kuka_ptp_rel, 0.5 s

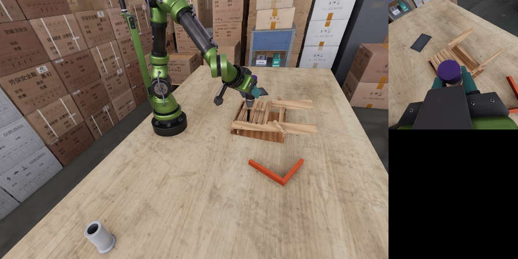R joints 19 7 -51 127 44 75 -143, 281 -237 199, 74 19 -65, 25 -97 -1, 38. Camera -134 -724 504, 27 76 -60, 91 -40 -10

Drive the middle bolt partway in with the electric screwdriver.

PTP_REL {A1 0.01, A2 0.11, A3 0.04, A4 0.13, A5 0.20, A6 -0.07, A7 -0.19}
GRIP(0.4)
